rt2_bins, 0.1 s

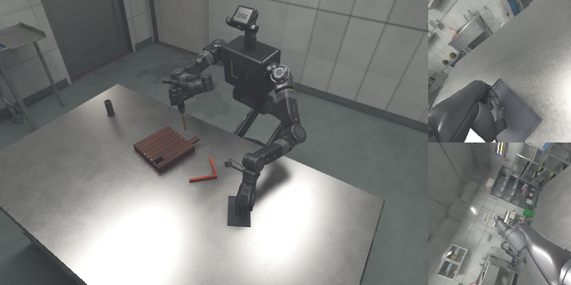R 664 129 431, 69 67 27, 71 -70 -9, 0, tips 65 95 80, 22 43 70, 5 42 70, -12 39 69, -29 46 72. L 650 477 7, 0 0 -100, -90 -43 0, 2, tips 17 -34 106, 18 -59 108, 6 -44 71, -10 -41 65, -21 -39 59. Base. Camera 1242 891 1059, -53 -51 -68, -70 72 1

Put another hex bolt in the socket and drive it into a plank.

0 128 128 128 128 128 128 255 128 128 128 128 128 128 128 128 128 128 128 128 128 128 128 126 132 138 128 128 128 250 128 128 128 128 128 128 128 128 128 128 128 128 128 128 128 128 128 128
